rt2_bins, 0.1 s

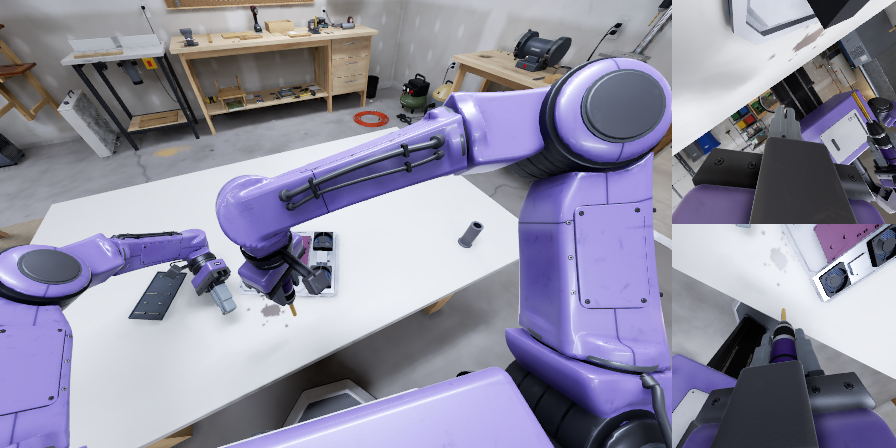R 326 34 261, 0 0 -100, 77 -64 0, 32. L 403 206 72, -84 -42 -34, 8 -72 69, 2. Base. Camera 126 -17 655, 64 -15 -75, -22 -97 0

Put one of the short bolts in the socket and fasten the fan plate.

0 128 128 128 128 128 128 255 124 121 129 132 137 137 243 128 128 128
